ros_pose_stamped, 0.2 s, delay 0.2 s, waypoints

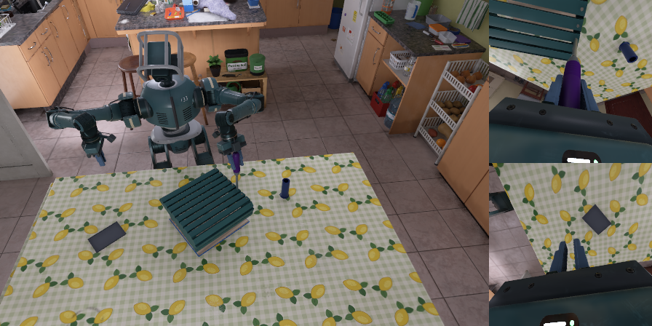R 389 -352 351, 0 0 -100, 99 -17 0, 14. L 591 189 342, 36 11 -93, -30 95 -1, 31. Base. Camera 1519 -70 1283, -69 22 -70, 32 95 -2
right_pose: {position: {x: 0.3893, y: -0.3516, z: 0.3509}, orientation: {x: 0.765, y: 0.645, z: 0.002, w: 0.001}}
right_gripper: {position: 0.0138}
left_pose: {position: {x: 0.5915, y: 0.1893, z: 0.3422}, orientation: {x: -0.148, y: 0.970, z: 0.026, w: 0.190}}
left_gripper: {position: 0.0305}
base: {forward: 0.0000, left: 0.0000, turn_left: 0.000}

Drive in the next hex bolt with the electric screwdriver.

right_pose: {position: {x: 0.3906, y: -0.3513, z: 0.3509}, orientation: {x: 0.765, y: 0.644, z: 0.002, w: 0.001}}
left_pose: {position: {x: 0.5894, y: 0.1904, z: 0.3368}, orientation: {x: -0.151, y: 0.970, z: 0.026, w: 0.189}}
left_gripper: {position: 0.0001}
base: {forward: -0.0002, left: -0.0003, turn_left: 0.000}
